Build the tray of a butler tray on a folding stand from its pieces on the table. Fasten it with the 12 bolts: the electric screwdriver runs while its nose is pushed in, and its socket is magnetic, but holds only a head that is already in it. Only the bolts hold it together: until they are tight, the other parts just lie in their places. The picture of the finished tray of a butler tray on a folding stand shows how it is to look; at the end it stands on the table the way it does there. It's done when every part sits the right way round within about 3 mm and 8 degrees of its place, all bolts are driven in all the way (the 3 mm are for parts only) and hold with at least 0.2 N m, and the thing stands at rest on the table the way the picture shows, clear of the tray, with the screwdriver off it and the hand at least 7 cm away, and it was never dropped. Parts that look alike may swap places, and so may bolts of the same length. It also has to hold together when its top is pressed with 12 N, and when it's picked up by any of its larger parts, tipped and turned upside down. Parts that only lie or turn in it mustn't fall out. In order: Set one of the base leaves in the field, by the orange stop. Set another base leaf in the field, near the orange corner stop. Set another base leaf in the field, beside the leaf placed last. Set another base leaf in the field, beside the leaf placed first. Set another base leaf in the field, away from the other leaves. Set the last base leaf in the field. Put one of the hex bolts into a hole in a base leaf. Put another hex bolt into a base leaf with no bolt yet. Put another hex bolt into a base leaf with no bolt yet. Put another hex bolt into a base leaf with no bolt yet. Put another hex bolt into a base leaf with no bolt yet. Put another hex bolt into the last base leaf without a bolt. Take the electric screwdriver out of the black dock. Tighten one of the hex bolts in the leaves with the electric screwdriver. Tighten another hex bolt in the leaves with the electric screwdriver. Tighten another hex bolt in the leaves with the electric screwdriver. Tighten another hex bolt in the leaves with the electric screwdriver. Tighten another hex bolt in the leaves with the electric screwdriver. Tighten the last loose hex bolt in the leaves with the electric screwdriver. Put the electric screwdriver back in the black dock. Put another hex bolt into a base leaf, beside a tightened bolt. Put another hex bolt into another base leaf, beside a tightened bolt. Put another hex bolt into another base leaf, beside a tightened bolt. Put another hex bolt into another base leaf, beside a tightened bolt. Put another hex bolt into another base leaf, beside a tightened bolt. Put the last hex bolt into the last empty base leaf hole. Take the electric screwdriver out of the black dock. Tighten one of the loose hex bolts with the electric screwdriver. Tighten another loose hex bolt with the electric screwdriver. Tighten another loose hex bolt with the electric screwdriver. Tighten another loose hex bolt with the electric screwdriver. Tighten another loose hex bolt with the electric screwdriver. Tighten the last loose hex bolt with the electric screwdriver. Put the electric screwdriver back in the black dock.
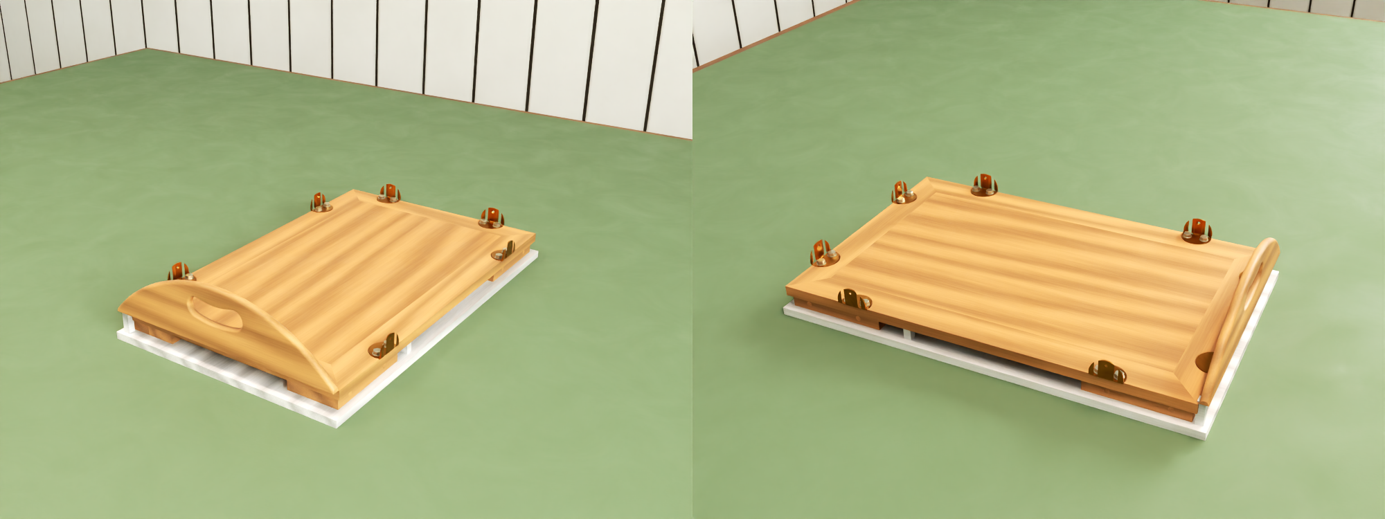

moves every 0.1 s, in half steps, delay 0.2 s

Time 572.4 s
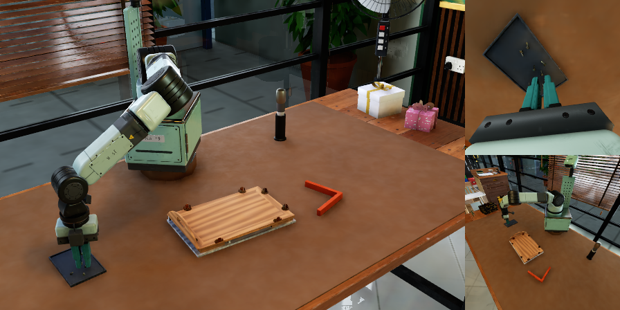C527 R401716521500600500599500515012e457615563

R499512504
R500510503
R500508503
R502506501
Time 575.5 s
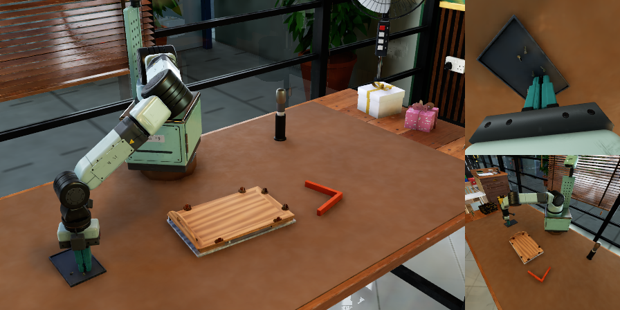C527 R401719522500600500599500515007e457617563

R500500500500500500497
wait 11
R500498500
R500494500
R500488500
R500482500
R508472503
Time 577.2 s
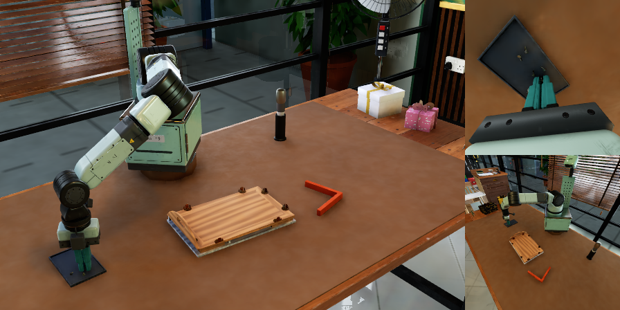C527 R401718522500600500599500515006e457617563

R519462508500498500500
R533448516500494500500
R546432525500486500500
R563426533500478500500
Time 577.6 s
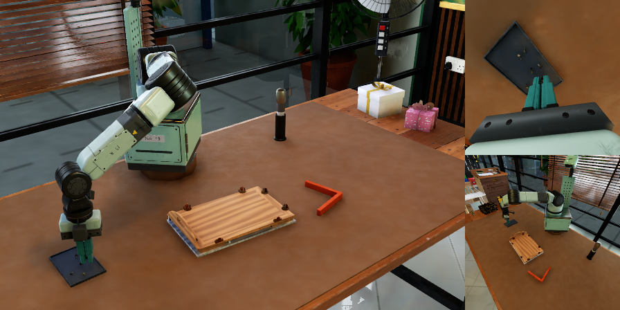C527 R403712523500600500599500516006e460613564

R574434541501472498500
R583450545503466500500
R585468546502462501500e570454550
R582482546502460501500
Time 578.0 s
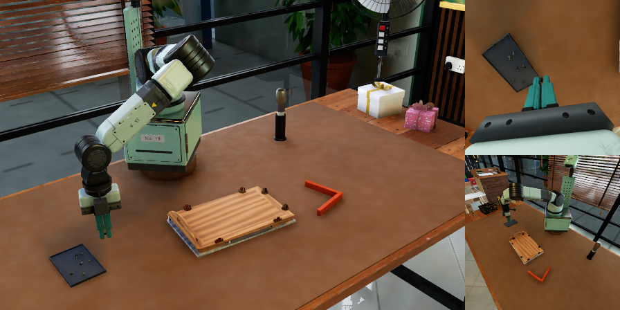C527 R417698531501600500595500532006e471599571

R581490545500460500500
R576496542501460498500
R577498540501460498500
R574500538500462500500
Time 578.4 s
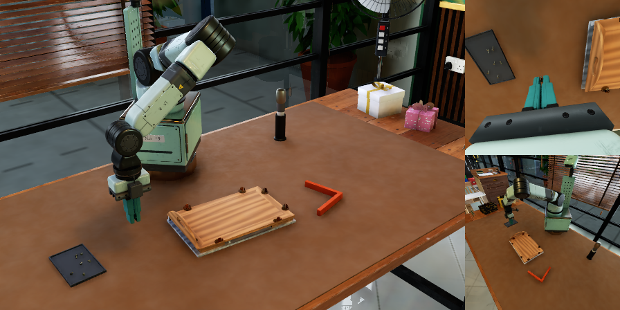C527 R434694540500600500582500558006e484589581

R577502537500460500500
R575502539502460501500
R579504541502460501500
R580504543500460500500
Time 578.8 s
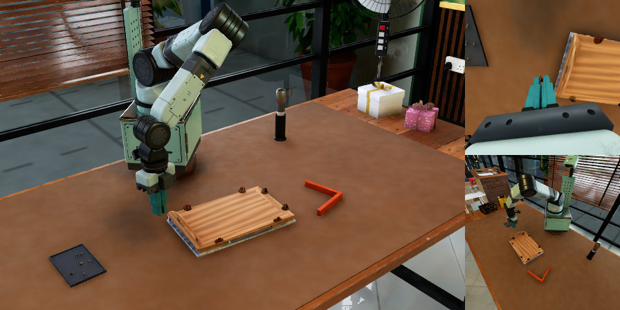C527 R450694548500600500562500579006e493583591

R586500544501460498500
R588504546501462498500
R590518547500466500500
R581538545500472500500
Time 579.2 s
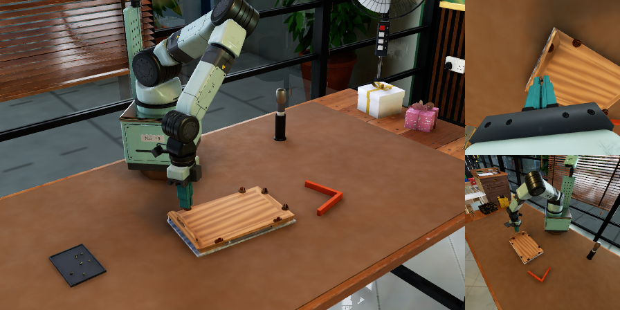C527 R467695557500600500537499593006e500579602

R561556539500478500500
R542560527500486500500
R529552518500492500500
R517538510
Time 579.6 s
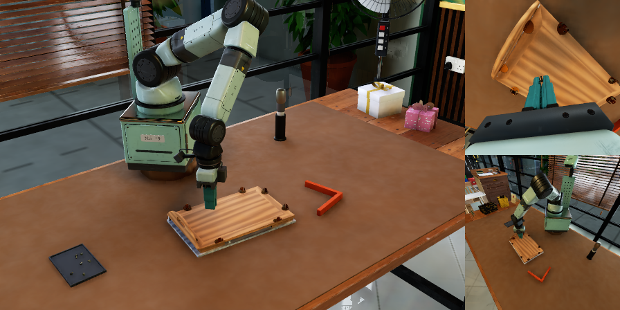C527 R482704566500600500519500598006e507581610

R509528504
R503520500
R500516500
R500510500
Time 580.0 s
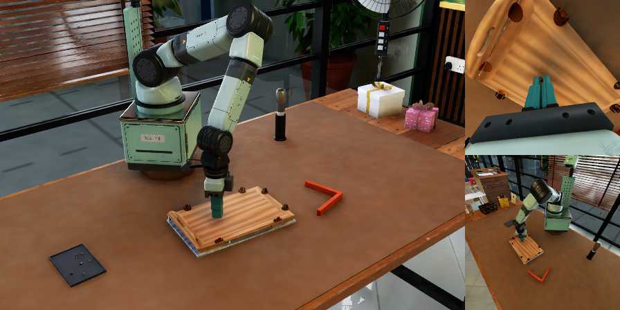C527 R485711568500600500516500599006e510586609

R500506500
R498504499
R498504499
hold
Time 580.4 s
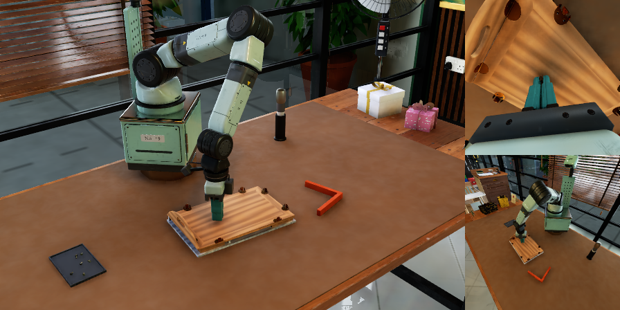C527 R485713568500600500517500599006e510588608

R500502500
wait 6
R500502500
hold
R500504500
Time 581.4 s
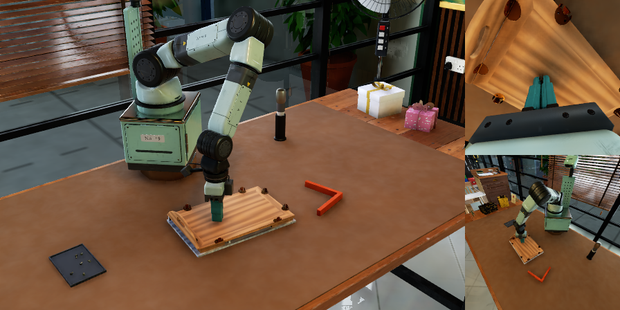C527 R485714568500600500517500599006e511589608

hold
R500504500
R500504500500498500500
hold
R500502500
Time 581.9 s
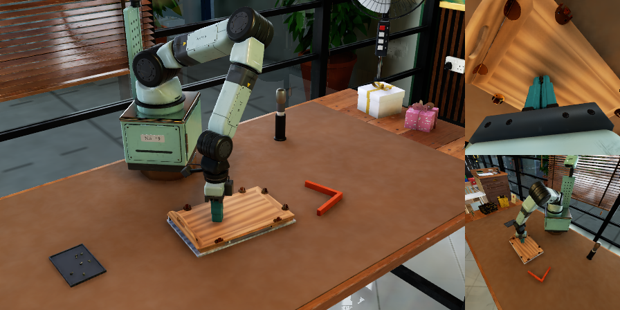C527 R485714568500600500517500599006e511589608

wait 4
Re490492490
hold
R502502501500500500505
hold
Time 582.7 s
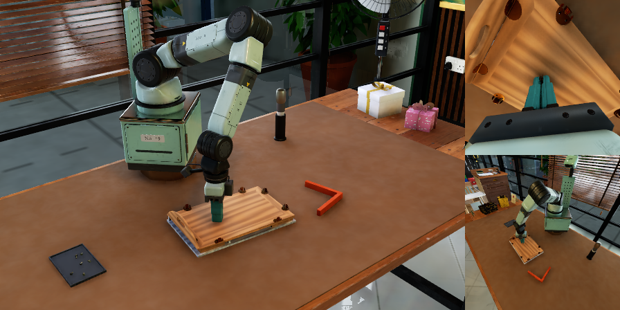C527 R485714567500600500516500599006e510588607

hold
R500502500
hold
hold
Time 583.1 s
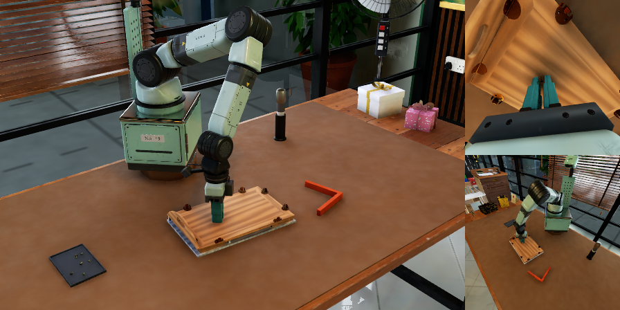C527 R485715568500600500516500599011e509588607

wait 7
R500498500
R500494500
R499490502
R499486502
R500484500500494497500
R501486498499486494500
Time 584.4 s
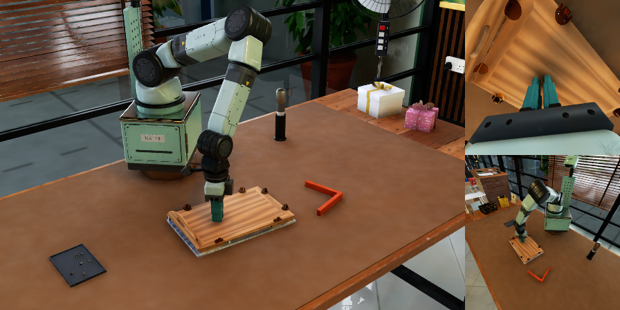C527 R485714568500600500516500599011e509587607

R501488498500478493500
R500490500501470491500
R499490502500464490500
R499492502501464488500
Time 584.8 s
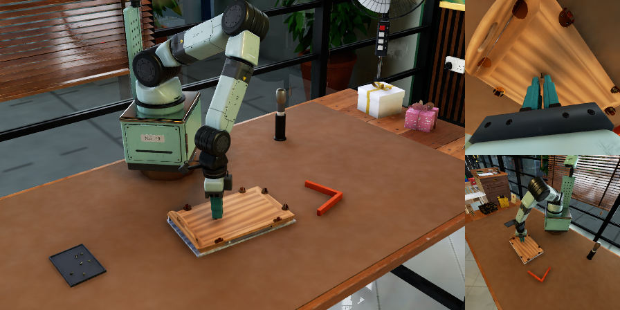C527 R485710567504600500504500600011e506583606

R499492502501462488500
R497494500503462490500
R497494500504462488500
R496496499504464488500
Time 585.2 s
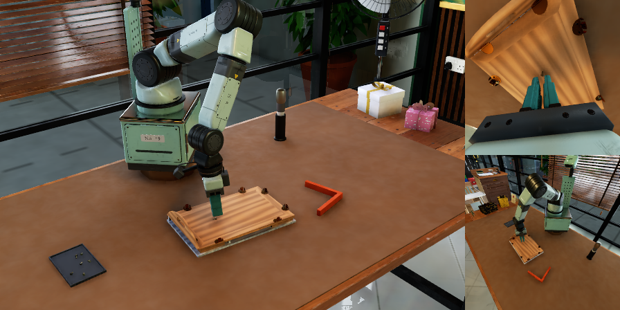C527 R485709568510599502481500598011e502581603

R497496500505464489500
R497496500507462490500
R497496500507462490500
R497496500507464490500
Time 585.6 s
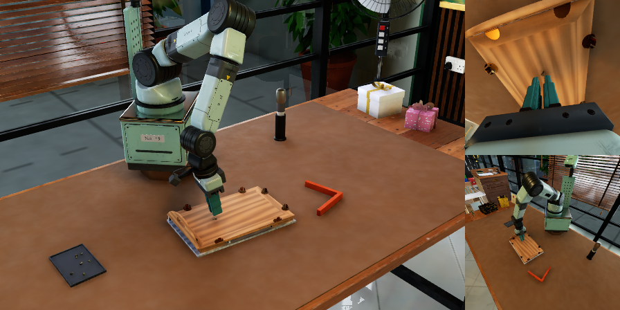C527 R484708568517598509455500589011e498580598

R497496500507464490500
R497496500509462491500
R497496500509462491500
R498498499507464493500
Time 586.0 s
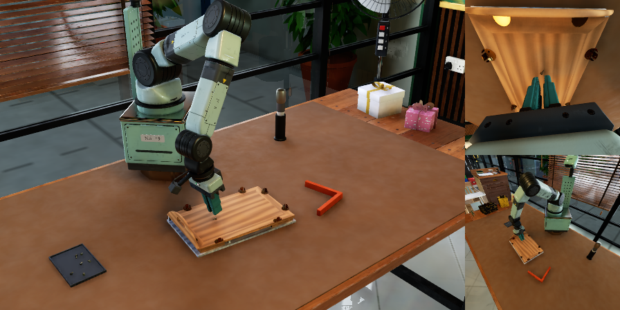C527 R484707568520596519432500574011e495581594

R498498499509464494500
R499496502511464495500
R497494500511462495500
R498496499511462495500
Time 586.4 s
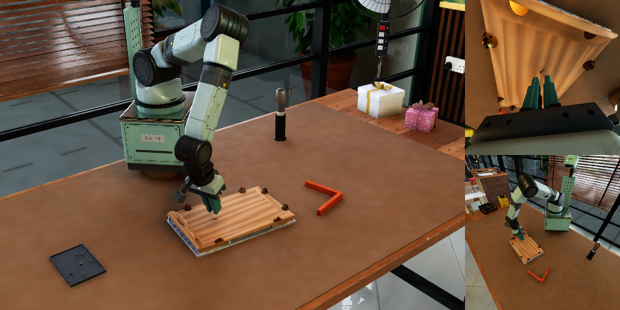C527 R483706568518593530415500552011e493584591

R500496500511464495500
R499496502512464497500
R497496500511462498500
R497496500511462498500
